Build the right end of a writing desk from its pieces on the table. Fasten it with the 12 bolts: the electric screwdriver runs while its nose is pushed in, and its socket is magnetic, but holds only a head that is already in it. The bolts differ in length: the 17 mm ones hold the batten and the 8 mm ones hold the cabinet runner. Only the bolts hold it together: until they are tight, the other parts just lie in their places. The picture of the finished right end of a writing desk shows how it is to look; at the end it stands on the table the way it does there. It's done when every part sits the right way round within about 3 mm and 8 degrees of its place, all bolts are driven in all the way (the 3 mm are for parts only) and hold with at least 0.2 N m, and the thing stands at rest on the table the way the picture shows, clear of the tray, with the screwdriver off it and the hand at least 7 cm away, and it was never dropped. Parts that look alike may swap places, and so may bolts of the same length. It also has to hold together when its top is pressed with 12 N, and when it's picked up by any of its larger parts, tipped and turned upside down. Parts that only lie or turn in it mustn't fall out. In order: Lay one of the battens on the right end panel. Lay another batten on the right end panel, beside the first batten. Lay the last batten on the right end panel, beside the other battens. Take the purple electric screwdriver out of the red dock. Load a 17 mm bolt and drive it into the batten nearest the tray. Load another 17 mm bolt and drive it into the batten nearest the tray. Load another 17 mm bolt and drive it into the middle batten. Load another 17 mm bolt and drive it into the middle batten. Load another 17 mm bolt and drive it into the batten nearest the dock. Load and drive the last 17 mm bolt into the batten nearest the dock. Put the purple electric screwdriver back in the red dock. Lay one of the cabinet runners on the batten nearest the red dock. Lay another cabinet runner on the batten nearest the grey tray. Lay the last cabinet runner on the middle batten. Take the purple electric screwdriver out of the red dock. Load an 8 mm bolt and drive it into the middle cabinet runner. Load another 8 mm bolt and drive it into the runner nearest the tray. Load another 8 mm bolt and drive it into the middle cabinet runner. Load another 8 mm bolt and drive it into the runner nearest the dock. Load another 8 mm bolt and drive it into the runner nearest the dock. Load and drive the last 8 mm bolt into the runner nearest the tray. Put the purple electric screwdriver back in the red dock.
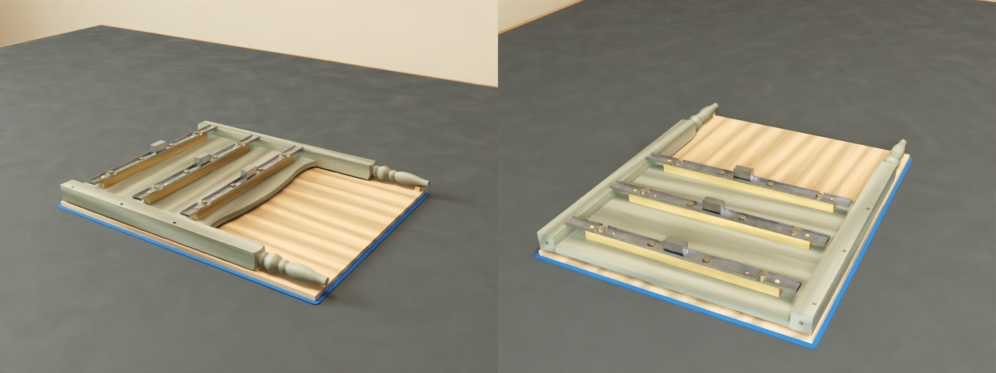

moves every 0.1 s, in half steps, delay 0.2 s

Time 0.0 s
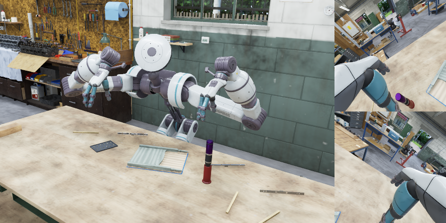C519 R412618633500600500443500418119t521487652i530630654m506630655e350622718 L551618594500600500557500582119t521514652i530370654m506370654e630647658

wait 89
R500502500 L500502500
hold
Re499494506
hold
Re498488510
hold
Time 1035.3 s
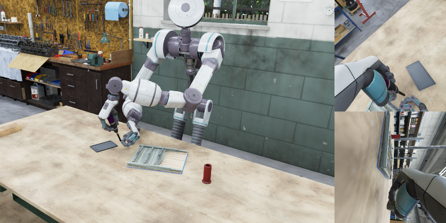C519 R438701669442553439564483425000t524552633i528565635m509556580e433668833 L425663656530590532565456562022t521469653i535428654m509424654e537626670

Li496514494
hold
hold
Li497515495
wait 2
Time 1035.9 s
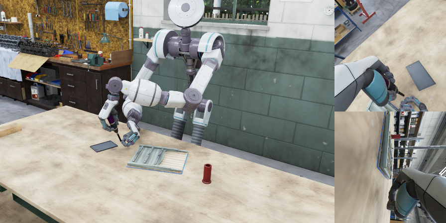C519 R438701669442553439564483425000t524552633i528565635m509556579e433668833 L425663656530590532565456562022t521469653i535428654m508424654e537626670

hold
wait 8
Lt502466488
hold
hold
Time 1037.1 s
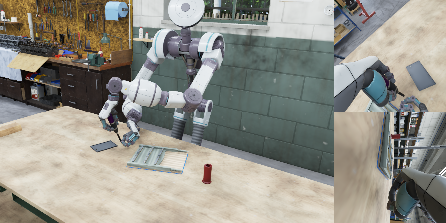C519 R438701669442553438564483425000t524552633i528565635m509556579e433668833 L425663656530590532565456562022t521469653i535428654m508424654e537626670

hold
hold
hold
hold
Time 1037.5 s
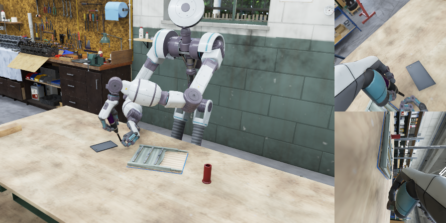C519 R438701669442553439564483425000t524552633i528565635m509556579e433668833 L425663656530590532565456562022t521469653i535428654m508424654e537626670

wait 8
Li496514494
hold
hold
hold
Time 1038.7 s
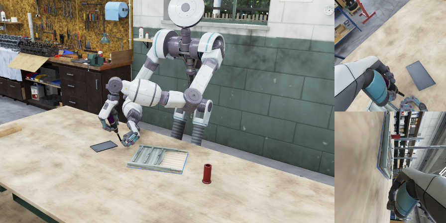C519 R438701669442553438564483425000t524552633i528565635m509556579e433668833 L425663656530590532565456562022t521469653i535428654m508424654e537626670

hold
hold
hold
hold
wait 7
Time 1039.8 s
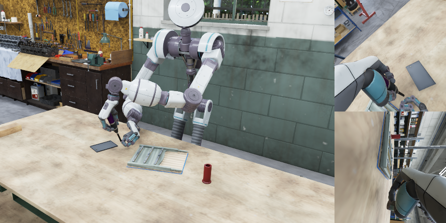C519 R438701669442553439564483425000t524552633i528565635m509556579e433668833 L425663656530590532565456562022t521469653i535428654m508424654e537626670

hold
hold
hold
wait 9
Li496515494
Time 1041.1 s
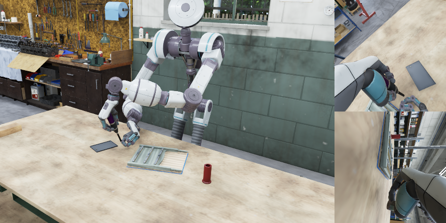C519 R438701669442553439564483425000t524552633i528565635m509556579e433668833 L425663656530590532565456562022t521469653i535428654m508424654e537626670

hold
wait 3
R505496504t501506496i501495497m500499502 L503490499e501490492
R508492510500502500500t501500498i500501499m499499507 L505480498e505480485
R506486516500506496500t500494500i499507501m499498510 L514466493e516470474
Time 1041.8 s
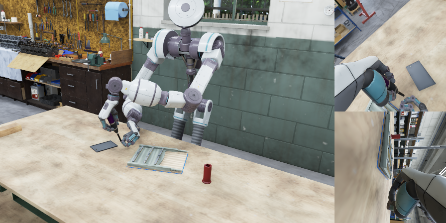C519 R438700669442553438564483425000t524552633i528565635m509555580e433668833 L425662656530590532565456562022t521469653i535428654m508424654e537626670

R501484518500512491500t500492500i499508501m500500508 L525458489497500501500e528472471
R487484514501520483500t500493501m500500504 L542460480496500505500
R474488510504528477500m500500503 L559468472492500507500
R458492505503536473500m500500503 L576482464491500509500
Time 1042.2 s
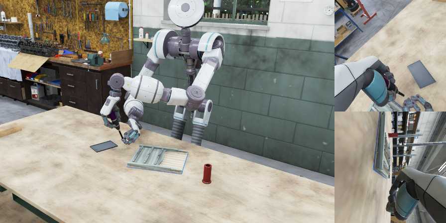C519 R438698672441556442558480421000t524546633i527571635m509554589e436670835 L428656654530591530565458563022t521469653i535428654m508424654e540621666

R449498501503540469500 L586494460489500510500e600512477
R444500499504540467500m500501502 L589502459489500510500
R440498497503540469500m500500501 L587502458489500510500
R440500497503542469500 L586504460489500510500
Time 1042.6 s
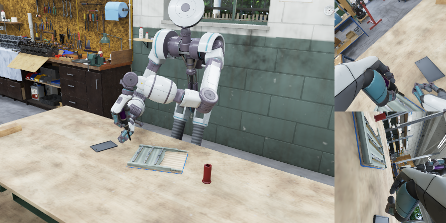C519 R427697674443573461527472408000t524543633i527573635m509554592e448676832 L447654645522595522569469566022t521469653i535428654m508424654e564624660

R439502499504542467500 L587504458489500510500
R439500499504540467500 L587504458489500510500e604514508
R439500499503540469500 L588506456489500510500
R439502499503542469500 L586510460489500510500
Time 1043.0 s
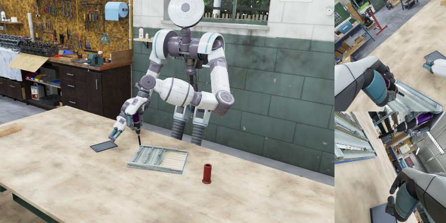C519 R415698674454586478492472404000t524543633i527573635m509554593e456679822 L465655636514598513571481568022t521469653i535428654m508425654e586627660

R439504499506542468500e507500435 L583512463489500510500
R438502496506540468500e475488443 L571516469490500508500
R437504498503540469500e461480450 L558520474492500507500
R436504500503540469500e454476457 L537522482
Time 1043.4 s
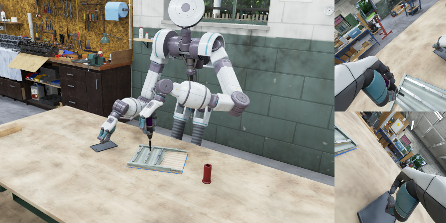C519 R403700674473596492459481411000t524543633i527573635m509554593e457679809 L482658628506600504572493569022t521469653i535428654m508425653e608627664

R438508501505538469500 L522520490497500501500
R445514501503532473500 L509514495
R456520500503524479500e480486471
R471520500501516487500
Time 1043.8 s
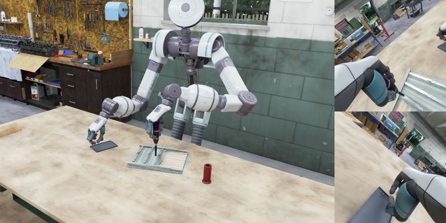C519 R391702675494600499434495425000t524543633i527573635m509554593e451675799 L487662625504600502572496569022t521469653i535428654m508425653e615628666

R481518503e486492496
R493512501501504498500
hold
hold
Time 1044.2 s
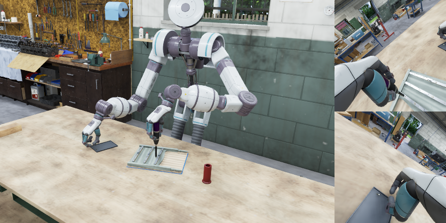C519 R387706675500600501428500430000t524543633i527573635m509554593e448673797 L487663625504600502572496570022t521469653i535428654m508425653e615628666

hold
hold
hold
hold
hold
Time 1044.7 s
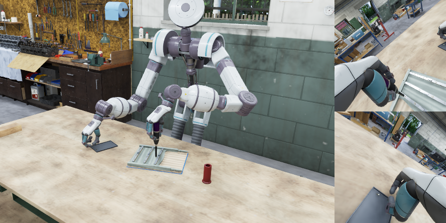C519 R387706675500600501428501431000t524543633i527573635m509554593e448673797 L487663625504600502572496570022t521469653i535428654m508425653e615627666

hold
hold
hold
hold
hold
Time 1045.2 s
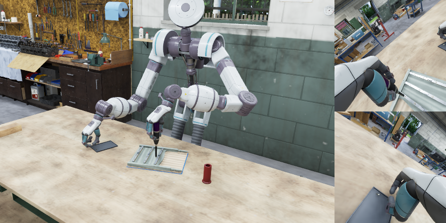C519 R387706675500600501428501431000t524543633i527573635m509554593e448673797 L487663625504600502572496570022t521469653i535428654m508425653e615627666

L500502500
L500508500
L500516500
L501520498
L501516498
L500510500
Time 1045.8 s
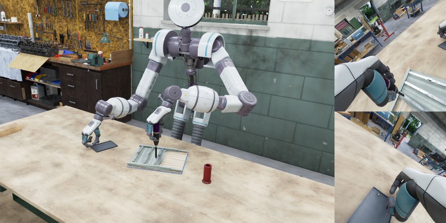C519 R387706675500600501428501431000t524543633i527573635m509554593e448673797 L487665625504600502572496570022t521469653i535428654m508425653e615629667

hold
hold
hold
hold
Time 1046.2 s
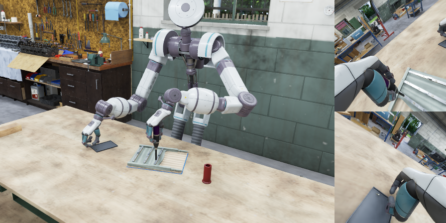C519 R387706675500600501428501431000t524543633i527573635m509554593e448673797 L487667625504600502572496570022t521469653i535428654m508425653e615629667

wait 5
L500498500
hold
L500502500
L500504500
L500506500
L500504500
L502504501
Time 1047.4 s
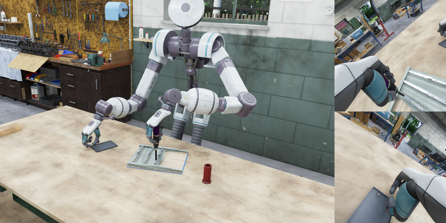C519 R387706675500600501428501431000t524543633i527573635m509554593e448673797 L487669625504600502572496570022t521469653i535428654m508425653e615630668

hold
hold
hold
Li496516494
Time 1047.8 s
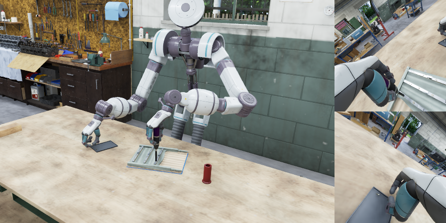C519 R387706675500600501428501431000t524543633i527573635m509554593e448673797 L488670625504600502572496570022t521469653i535428654m508425653e615630668

hold
L500500500
L500504500
L499508502
hold
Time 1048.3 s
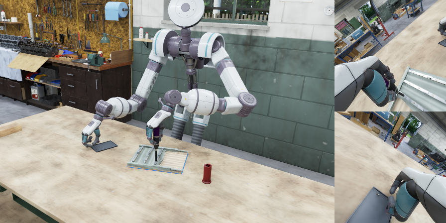C519 R387706675500600501428501431000t524543633i527573635m509554593e448673797 L488670624504600502572496570022t520469653i535429654m508425653e615630668

L500508500t504465488
hold
hold
hold
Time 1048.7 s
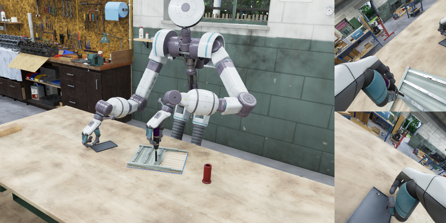C519 R387706675500600501428501431000t524543633i527573635m509554593e448673797 L488670625504600502572496570022t520469653i535429654m508425653e615630668

L500506500
hold
hold
hold
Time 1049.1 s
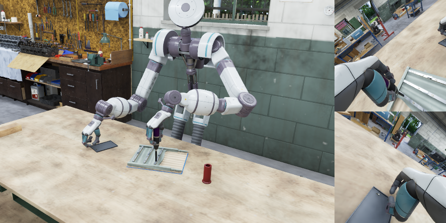C519 R387706675500600501428501431000t524543633i527573635m509554593e448673797 L487670625504600502572496570022t520469653i535429654m508425653e615630668

L500508500
hold
hold
hold
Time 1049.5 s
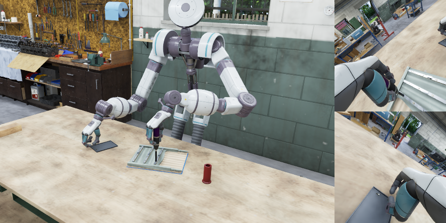C519 R387706675500600501428501431000t524543633i527573635m509554593e448673797 L487670624504600502572496570022t520470653i535429654m508425653e615630668

Lt505465488
hold
hold
Li495515494
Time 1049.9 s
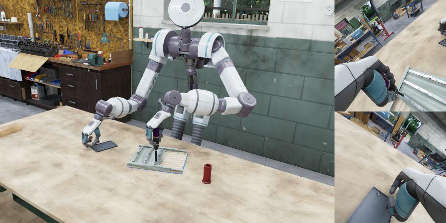C519 R387706675500600501428501431000t524543633i527573635m509554593e448673797 L487670624504600502572496570022t520470653i535429654m508425653e615630668

Le485552533
hold
R500502500 L501510503
L502506501m500521489
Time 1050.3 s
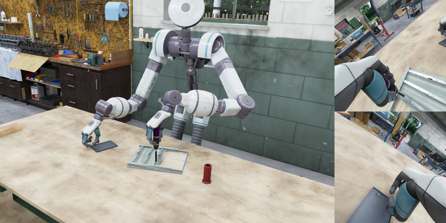C519 R387706675500600501428501431000t524543633i527573635m509554593e448673797 L487671625504600502572496570022t520470653i534429654m508425653e614634670

L502510501
hold
L499510502
hold
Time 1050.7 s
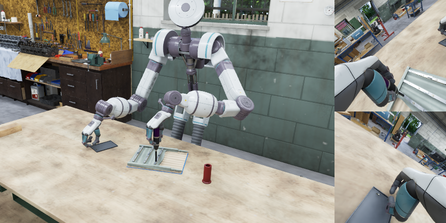C519 R387706675500600501428501431000t524543633i527573635m509554593e448673797 L487671624504600502572496570023t520470653i534429654m510425653e613637672

L502510501
hold
hold
L502510501
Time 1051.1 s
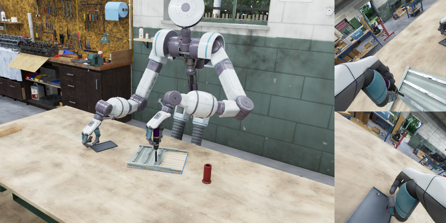C519 R387706675500600501428501431000t524543633i527573635m509554593e448673797 L487671624504600501572496570023t520470653i534429654m510425653e613637672

Lt505464488
hold
hold
L502510501
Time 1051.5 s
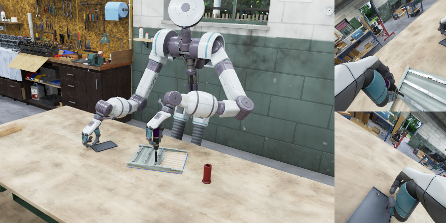C519 R387706675500600501428501431000t524543633i527573635m509554593e448673797 L487671624504600502572496570023t520470653i534429654m510425653e613637672

hold
hold
L499510502
Li497515494
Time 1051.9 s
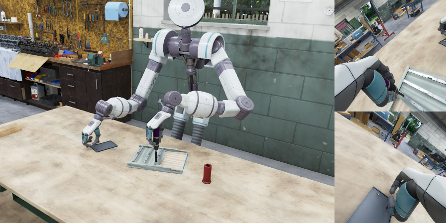C519 R387706675500600501428501431000t524543633i527573635m509554593e448673797 L487671624504600502572496570023t520470653i534429654m510425653e613637672

L502510501
L502510501
hold
hold
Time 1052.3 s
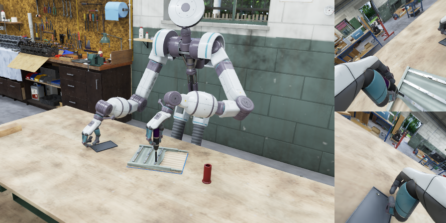C519 R387706675500600501428501431000t524543633i527573635m509554593e448673797 L487671624504600501572496570023t521470653i535429654m510425653e613637672

Lt505464488
hold
Le478554538
hold
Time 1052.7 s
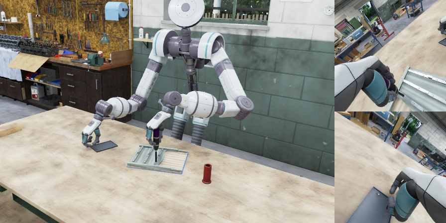C519 R387706675500600501428501431000t524543633i527573635m509554593e448673797 L487671624504600501572496570023t524470653i535428654m510425653e613637672

L500514504t498464488
hold
Lt496464488m497519490
hold
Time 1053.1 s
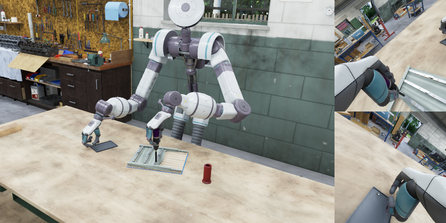C519 R387706675500600501428500431000t524543633i527573635m509554593e448673797 L488671624504600501571497570023t528470653i535427655m510426653e610644677

hold
L502512501
hold
hold
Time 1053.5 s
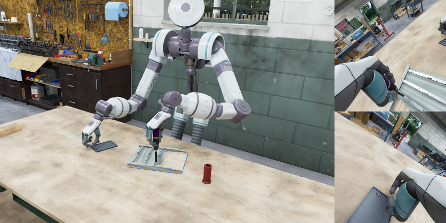C519 R387706675500600501428501431000t524543633i527573635m509554593e448673797 L487672625504600501572496570023t523470653i534428654m507426653e610644677

L502510501
Lt500465488
Le495514511
L502506501
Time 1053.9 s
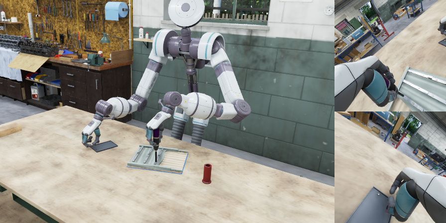C519 R387706675500600501428501431000t524543633i527573635m509554593e448673797 L487672625504600502572496570023t523470653i534428654m507425653e610644677

L502500501
L502492501
L502488501
L500488500
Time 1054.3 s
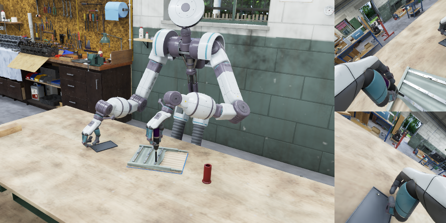C519 R387706675500600501428501431000t524543633i527573635m509554593e448673797 L487671625504600502572496570023t522470653i534428654m507425653e609645678

L500488500
hold
hold
hold
